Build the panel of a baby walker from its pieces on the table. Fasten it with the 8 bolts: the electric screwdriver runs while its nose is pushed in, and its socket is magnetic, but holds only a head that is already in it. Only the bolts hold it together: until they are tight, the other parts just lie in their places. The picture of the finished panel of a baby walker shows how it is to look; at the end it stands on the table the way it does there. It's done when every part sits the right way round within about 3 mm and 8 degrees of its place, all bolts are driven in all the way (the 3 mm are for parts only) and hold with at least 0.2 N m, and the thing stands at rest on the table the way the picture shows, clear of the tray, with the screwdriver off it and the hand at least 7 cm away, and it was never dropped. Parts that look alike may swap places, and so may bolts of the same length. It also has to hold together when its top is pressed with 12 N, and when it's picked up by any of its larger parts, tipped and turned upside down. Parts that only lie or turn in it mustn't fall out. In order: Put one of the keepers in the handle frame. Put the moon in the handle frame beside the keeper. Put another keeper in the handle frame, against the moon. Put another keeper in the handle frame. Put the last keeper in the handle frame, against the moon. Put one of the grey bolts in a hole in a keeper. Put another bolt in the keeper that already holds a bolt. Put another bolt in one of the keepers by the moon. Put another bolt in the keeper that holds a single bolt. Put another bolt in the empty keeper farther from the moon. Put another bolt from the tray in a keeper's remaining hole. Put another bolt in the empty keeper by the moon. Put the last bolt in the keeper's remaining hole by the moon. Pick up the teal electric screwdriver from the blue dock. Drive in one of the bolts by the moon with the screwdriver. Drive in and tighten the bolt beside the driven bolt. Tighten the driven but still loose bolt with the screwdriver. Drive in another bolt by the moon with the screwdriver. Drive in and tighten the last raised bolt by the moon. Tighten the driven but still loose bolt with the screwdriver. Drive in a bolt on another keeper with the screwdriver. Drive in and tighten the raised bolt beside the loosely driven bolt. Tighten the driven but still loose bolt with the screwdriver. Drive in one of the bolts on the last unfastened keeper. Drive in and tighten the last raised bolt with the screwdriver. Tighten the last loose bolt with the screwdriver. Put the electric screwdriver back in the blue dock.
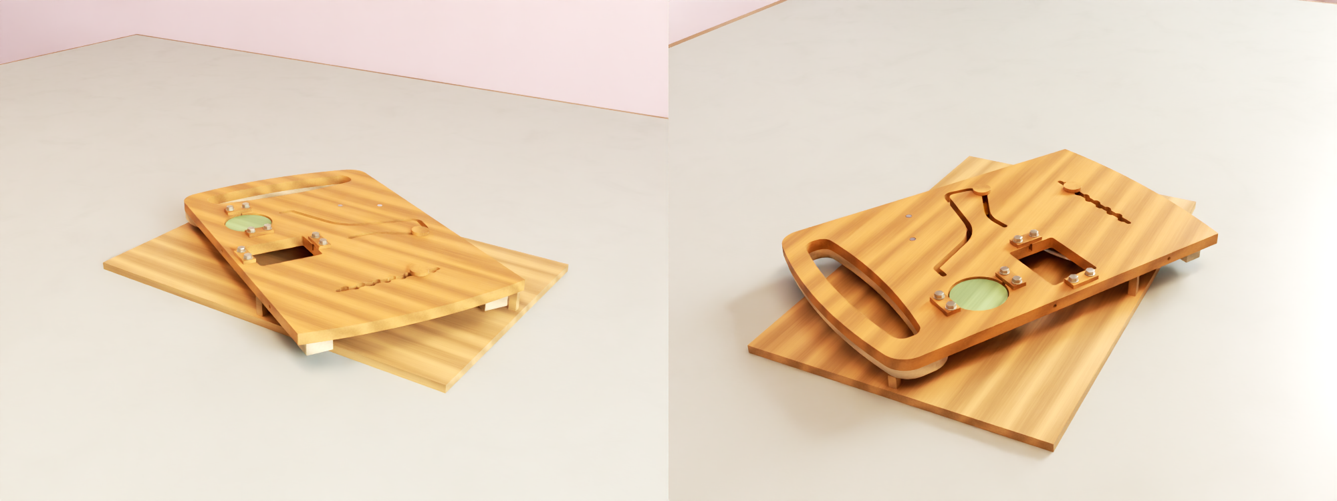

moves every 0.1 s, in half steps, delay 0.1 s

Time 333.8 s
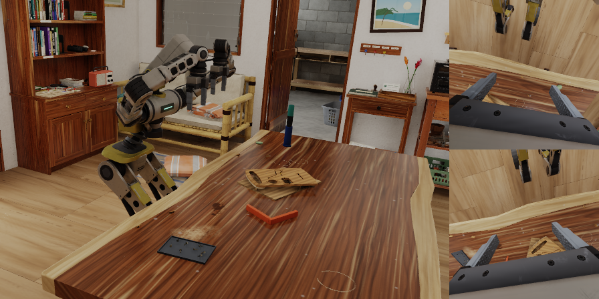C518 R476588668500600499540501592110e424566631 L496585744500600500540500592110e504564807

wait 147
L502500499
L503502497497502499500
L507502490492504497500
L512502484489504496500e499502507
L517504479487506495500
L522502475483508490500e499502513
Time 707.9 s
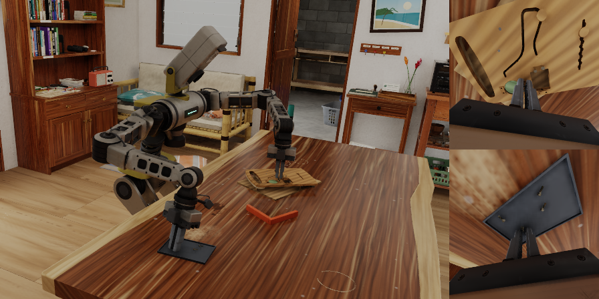C518 R474660512482596480575500434009e417597548 L566651644498600494597500478005e553585718

hold
hold
hold
hold
hold
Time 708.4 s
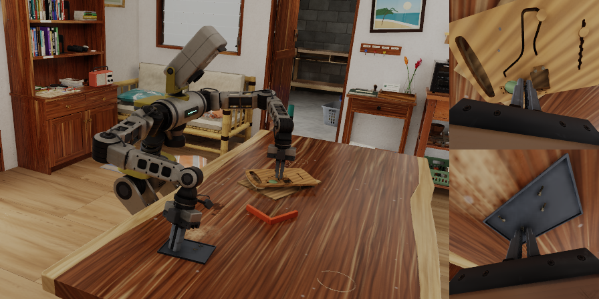C518 R474660512482596480575500434009e417597548 L566651644498600494597500478005e553585718

hold
hold
hold
hold
hold
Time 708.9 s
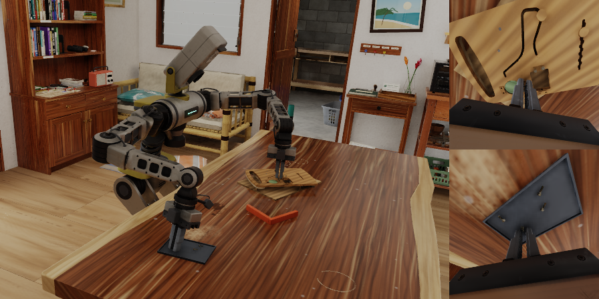C518 R474660512482596480575500434009e417597548 L566651644498600494597500478005e553585718

hold
hold
hold
hold
hold
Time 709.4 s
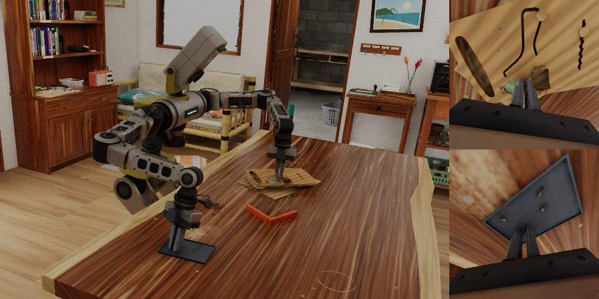C518 R474660512482596480575500434009e417597548 L566651644498600494597500478005e553585718

hold
hold
hold
hold
hold
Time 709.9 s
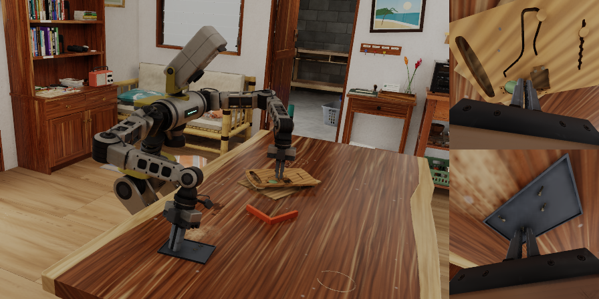C518 R474660512482596480575500434009e417597548 L566651644498600494597500478005e553585718

hold
hold
hold
hold
hold
hold
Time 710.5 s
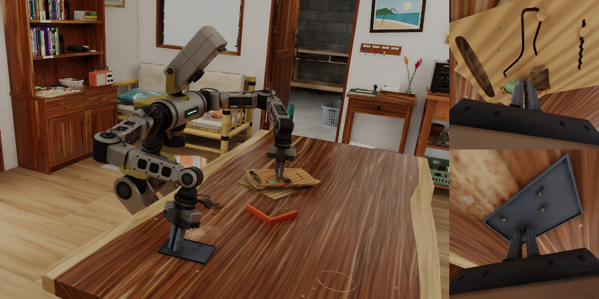C518 R474660512482596480575500434009e417597548 L566651644498600494597500478005e553585718

hold
hold
hold
hold
hold
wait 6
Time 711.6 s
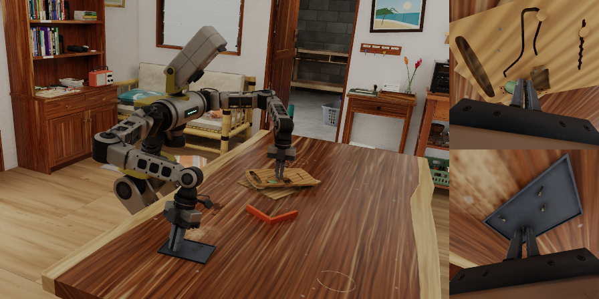C518 R474660512482596480575500434009e417597548 L566651644498600494597500478005e553585718

hold
hold
hold
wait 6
R500500500500500500490 L500500500500500500508
L500502500
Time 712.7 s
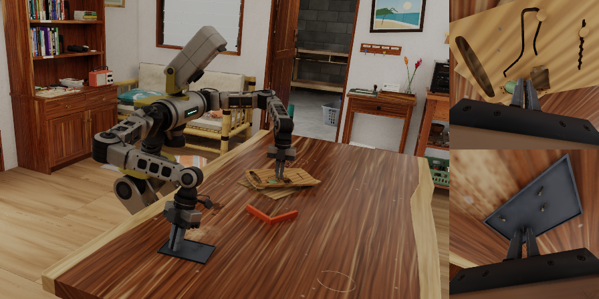C518 R474660512482596480575500434009e417597548 L566651644498600494597500478005e553585718

L500504500
L500504500
L500504500
L501504497
R500496500
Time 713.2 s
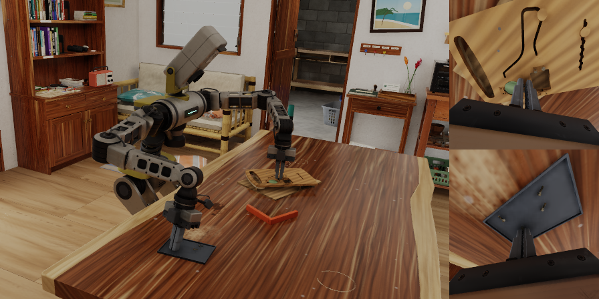C518 R474660512482596480575500434001e417597548 L566652644498600494597500478006e553585718

R500484500 L502504499
R502466504
R511444515
R527436532502496499500 L500502500500500500515
R547454558502492499500 L500502500500500500508
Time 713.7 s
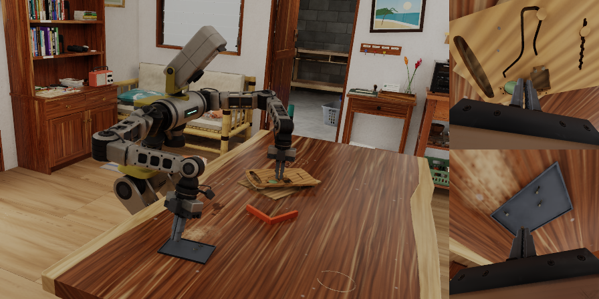C518 R476651514483596479576500434001e417596548 L566652644498600494597500477006e553586717

R562478576502492499500e538504492
R566494580504492498500
R564502581507492497500
R566504585508492494500
R566500587508492494500 L500496500
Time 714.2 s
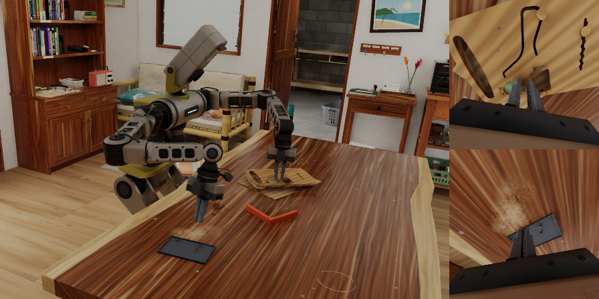C518 R492647534486597482580500441001e426598546 L566652644498600494597500477014e553585717

R567496584508490494500 L499488498
R567496582510492493500e559510500 L504476500
R564498586514492492500 L514460507
R565498587514492492500 L529454516
R567500588516490491500 L552462523
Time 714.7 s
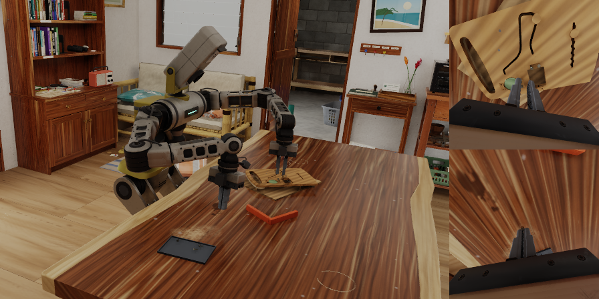C518 R510646558494599491585500447001e442602546 L568646645498600494597500477014e553583718

R567504584517490488500 L566478530
R566506580519492487500 L564490531
R565506578519492489500 L550494524
R566506580521492489500 L533498516
R567502582523492488500 L517500510
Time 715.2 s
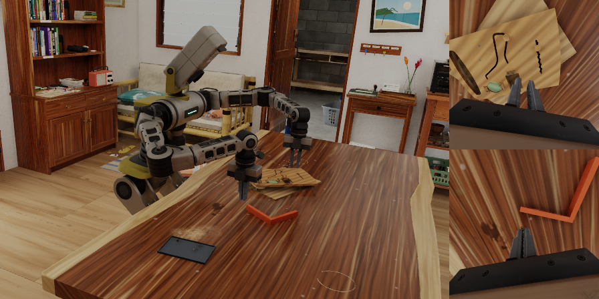C518 R528647580503600507589500454001e458606550 L582641652498600494597500477014e553582721

R565498583525492487500 L506500504
R564498586527490486500
R564502586527490488500
R566504585529492487500
R566502587531492486500
